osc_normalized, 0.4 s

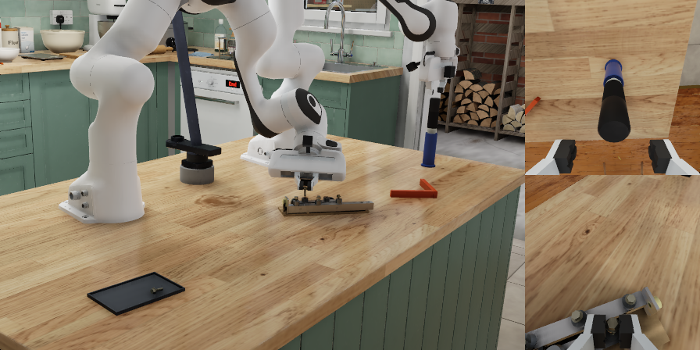R 392 -19 830, 43 -73 -52, -86 -50 0, 11. L 430 666 1015, 0 0 -100, 5 100 0, 62. Camera 1260 -1361 1295, -58 77 -27, 79 61 3

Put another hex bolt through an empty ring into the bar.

[0.005, -0.002, -0.023, 0.000, 0.000, 0.000, 1.00, 0.000, 0.000, 0.000, 0.000, 0.000, 0.000, -0.54]
